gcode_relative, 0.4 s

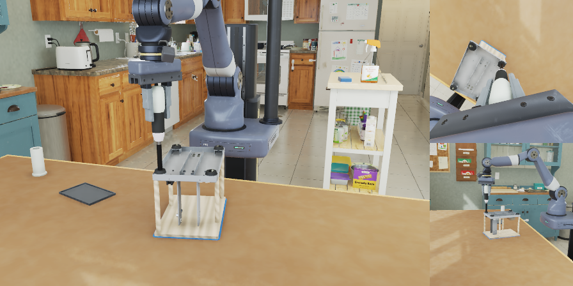R 628 10 299, 0 0 -100, 88 -48 0, 34. Base. Camera 1422 395 484, -92 -29 -28, -30 95 0

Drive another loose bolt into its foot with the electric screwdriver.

G91 G1 X0.2 Y0.6 Z12.5 A-0.1 B0.0 C-3.2 S0.1
